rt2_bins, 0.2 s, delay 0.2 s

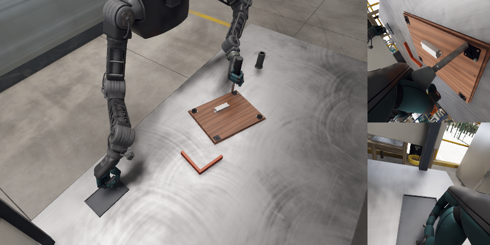R 412 -665 31, 27 -9 -96, -34 -94 0, 0, tips 18 39 106, 19 51 108, 7 45 63, -10 44 56. L 489 109 122, 97 0 -24, 8 95 31, 0, tips 37 -65 102, 20 -35 72, 5 -34 71, -9 -30 68. Base. Camera 936 -801 962, -45 47 -76, 72 69 0

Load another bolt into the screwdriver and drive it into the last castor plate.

0 135 157 138 126 109 167 255 128 128 128 128 128 128 128 128 128 128 128 128 126 124 130 136 123 128 255 128 128 128 128 128 128 128 128 128 128 128 128 128 128 128
